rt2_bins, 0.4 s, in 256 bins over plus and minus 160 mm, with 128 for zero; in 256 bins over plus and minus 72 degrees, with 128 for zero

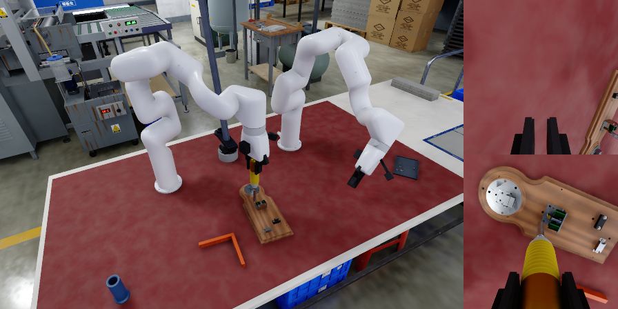R 369 -43 224, 0 0 -100, 96 27 0, 34. L 499 336 87, 12 -64 -76, 24 -72 65, 10. Camera 1057 -404 858, -74 30 -60, 41 91 -6

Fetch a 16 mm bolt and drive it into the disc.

0 129 128 125 128 128 128 196 130 182 126 143 159 185 226
